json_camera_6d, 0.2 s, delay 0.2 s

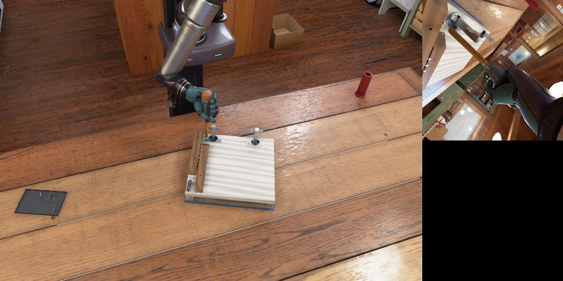R 4 -70 1243, 30 75 -59, 92 -6 38, 0, tips 35 63 103, 20 37 69, 5 35 70, -8 28 70, -20 27 69. Base. Camera 1087, 1 -68 -74
{"arm": {"position": [0.004, -0.070, 1.243], "rotation": [-0.249, 0.661, 0.708, 0.922, -0.063, 0.383], "gripper": 0.000, "thumb": [0.035, 0.063, 0.103], "index": [0.020, 0.037, 0.069], "middle": [0.005, 0.035, 0.070], "ring": [-0.008, 0.028, 0.070], "little": [-0.020, 0.027, 0.069]}, "base": [0.000, 0.000, 0.000]}

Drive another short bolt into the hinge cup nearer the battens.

{"arm": {"position": [-0.005, -0.087, 1.221], "rotation": [-0.264, 0.707, 0.656, 0.949, 0.067, 0.309], "gripper": 0.000, "thumb": [0.034, 0.065, 0.102], "index": [0.021, 0.044, 0.057], "middle": [0.004, 0.042, 0.056], "ring": [-0.010, 0.042, 0.050], "little": [-0.023, 0.041, 0.047]}, "base": [0.000, 0.000, 0.000]}
